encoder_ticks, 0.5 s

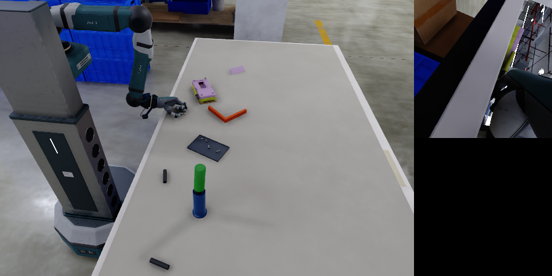R joints 77 84 115 -95 -73, 141 -480 766, -40 -85 -35, 89 -45 9, 6, tips 17 31 106, 18 62 108, 6 43 74. Torso joints 710. Base. Camera -902 -732 1551, 74 10 -66, 14 -99 0
2927,3001,3352,968,1215,6,17,31,106,18,62,108,6,43,74,710,0,0,2048

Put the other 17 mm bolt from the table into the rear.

2927,2998,3355,968,1216,6,18,32,107,18,62,107,6,43,74,710,0,0,2048
